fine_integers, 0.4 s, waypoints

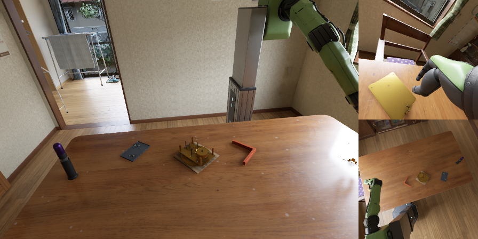R 271 -630 896, 7 2 -100, 85 -52 5, 9, tips 15 30 125, 15 63 125, 7 44 74, -10 40 66. Base. Camera -596 -1277 1440, 1 86 -51, 100 -5 -6
27119,-63003,89632,27237,15348,1083,860,1486,3014,12455,1540,6338,12549,654,4410,7358,-998,4029,6575,0,0,0

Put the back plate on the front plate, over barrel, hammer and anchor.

24669,-64285,89009,27741,14824,1006,876,1475,2982,12454,1544,6329,12601,645,4438,7304,-1003,4024,6562,2442,32,254
